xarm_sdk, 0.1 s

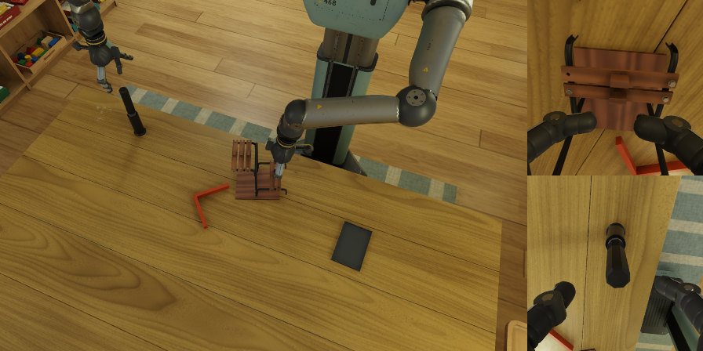R 425 -686 275, 1 0 -100, -98 -20 -1, 69, tips 0 -44 145, 23 103 129, 0 42 146, -23 101 131. L 454 -91 113, 4 -17 -98, 94 35 -2, 28, tips 0 24 129, 23 -103 129, 0 -22 130, -23 -103 129. Base. Camera 1106 123 1143, -50 -20 -85, -37 93 0
right.set_servo_cartesian([424.8, -685.5, 275.4, -179.7, 0.0, -78.3])
right.set_gripper_position(465)
right.move_thumb(0.0, -44.3, 144.8)
right.move_index(23.0, 102.6, 129.2)
right.move_middle(0.0, 42.5, 146.4)
right.move_ring(-23.0, 100.8, 130.8)
left.set_servo_cartesian([453.6, -90.6, 113.0, -178.6, 10.0, 110.7])
left.set_gripper_position(189)
left.move_thumb(0.0, 23.8, 128.9)
left.move_index(23.0, -102.8, 128.7)
left.move_middle(0.0, -22.0, 130.5)
left.move_ring(-23.0, -102.7, 129.1)
base.move(0.0, 0.0, 0.0)

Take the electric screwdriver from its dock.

right.set_servo_cartesian([423.1, -681.9, 264.9, -179.4, -1.4, -78.3])
right.set_gripper_position(469)
right.move_thumb(0.0, -43.9, 144.8)
right.move_index(23.0, 101.9, 129.8)
right.move_ring(-23.0, 102.5, 129.1)
left.set_servo_cartesian([438.2, -74.4, 115.1, -178.6, 10.0, 110.7])
left.set_gripper_position(180)
left.move_thumb(0.0, 22.8, 128.9)
left.move_index(23.0, -102.8, 128.6)
left.move_middle(0.0, -21.0, 130.5)
left.move_ring(-23.0, -102.8, 129.4)
base.move(0.1, -0.1, 0.0)
